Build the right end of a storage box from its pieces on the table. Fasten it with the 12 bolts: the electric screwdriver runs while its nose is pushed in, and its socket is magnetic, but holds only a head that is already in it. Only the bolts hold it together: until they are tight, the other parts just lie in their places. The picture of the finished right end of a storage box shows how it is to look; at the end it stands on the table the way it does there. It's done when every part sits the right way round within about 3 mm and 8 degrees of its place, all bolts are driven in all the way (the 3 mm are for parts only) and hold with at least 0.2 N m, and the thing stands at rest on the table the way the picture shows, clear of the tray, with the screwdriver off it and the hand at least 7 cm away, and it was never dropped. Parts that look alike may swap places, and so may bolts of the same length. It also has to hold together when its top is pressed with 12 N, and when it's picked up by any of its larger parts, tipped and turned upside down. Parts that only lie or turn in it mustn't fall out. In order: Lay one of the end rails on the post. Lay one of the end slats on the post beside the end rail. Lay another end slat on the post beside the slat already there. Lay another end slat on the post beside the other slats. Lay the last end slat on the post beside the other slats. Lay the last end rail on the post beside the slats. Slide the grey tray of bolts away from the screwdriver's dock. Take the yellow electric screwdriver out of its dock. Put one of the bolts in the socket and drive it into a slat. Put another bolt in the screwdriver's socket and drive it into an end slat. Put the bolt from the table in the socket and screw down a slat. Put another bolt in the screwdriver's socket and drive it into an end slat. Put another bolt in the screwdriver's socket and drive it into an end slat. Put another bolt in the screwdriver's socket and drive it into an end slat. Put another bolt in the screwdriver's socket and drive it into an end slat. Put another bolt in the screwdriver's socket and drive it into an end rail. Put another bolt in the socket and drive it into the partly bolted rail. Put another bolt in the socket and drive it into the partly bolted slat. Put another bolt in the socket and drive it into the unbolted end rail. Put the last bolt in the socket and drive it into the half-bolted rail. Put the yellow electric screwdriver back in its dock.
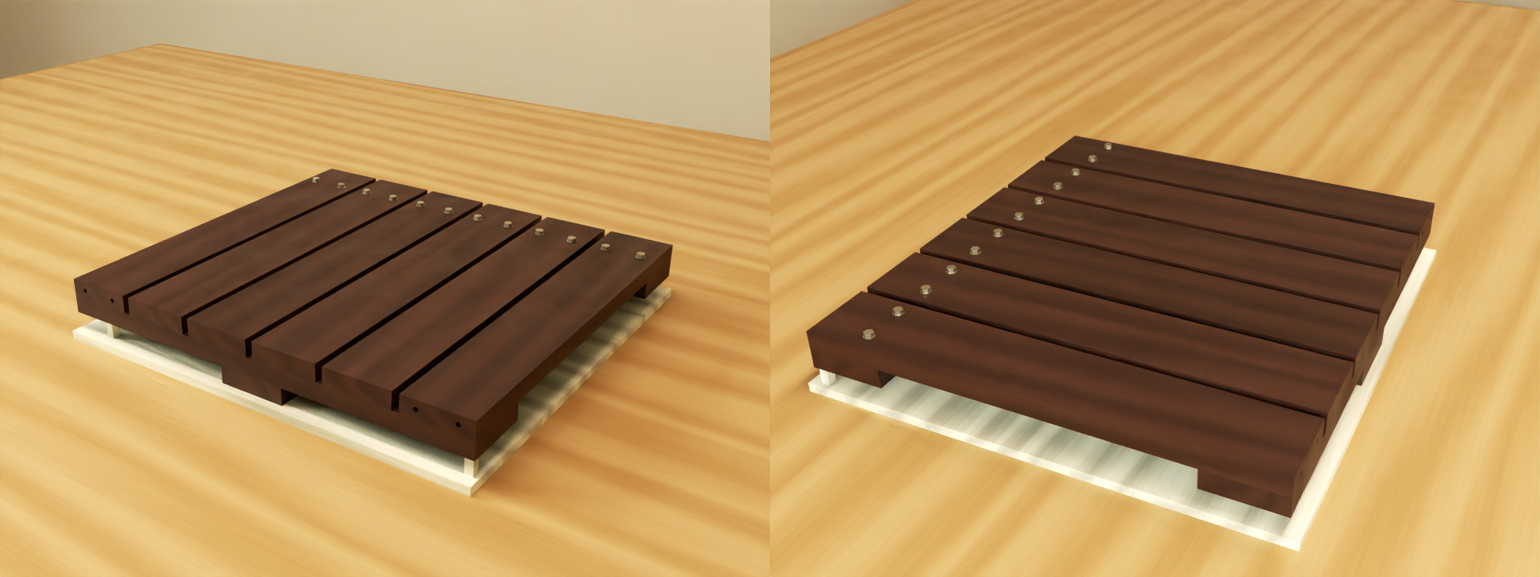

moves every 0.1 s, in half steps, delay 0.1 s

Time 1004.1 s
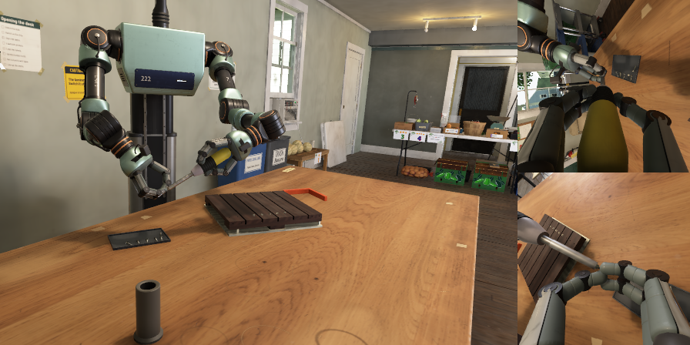C513 R440570494564577498457534417000t500496629i512504630m488503630e364536565 L470553505422547460542588523023t500521646i512482646m488479646e477519601

R500492500494494520500
R500496500485502512500
R498496503486504507500
R498494503496500507500t500506496
R498494503501498506500
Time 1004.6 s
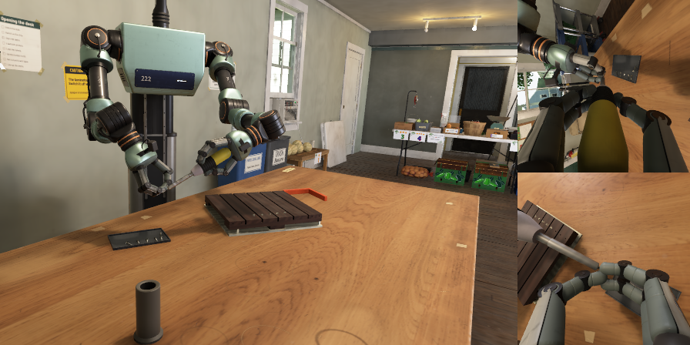C513 R440570494555583494455523414000t500496629i512503630m488503630e369536566 L470553505421547460542588523023t500521646i512482646m488479646e477519601

hold
hold
hold
hold
hold
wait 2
